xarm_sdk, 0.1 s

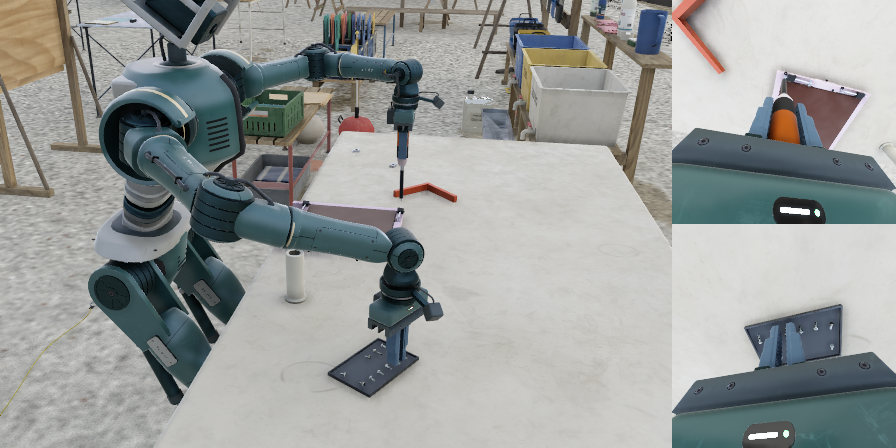R 539 -348 39, 0 0 -100, -53 -85 0, 8. L 486 345 191, 0 0 -100, 0 -100 0, 30. Base. Camera 602 -1349 738, -16 90 -41, 98 17 1
right.set_servo_cartesian([539.4, -348.5, 39.0, -179.8, 0.1, -31.9])
right.set_gripper_position(64)
left.set_servo_cartesian([485.9, 344.9, 191.4, -180.0, 0.0, 0.1])
left.set_gripper_position(234)
base.move(0.0, 0.0, 0.0)

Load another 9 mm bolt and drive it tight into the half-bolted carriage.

right.set_servo_cartesian([539.4, -348.6, 39.0, -179.8, 0.1, -31.9])
right.set_gripper_position(71)
left.set_servo_cartesian([486.5, 344.2, 190.5, -179.9, 0.0, 0.2])
left.set_gripper_position(0)
base.move(0.0, 0.2, 0.0)
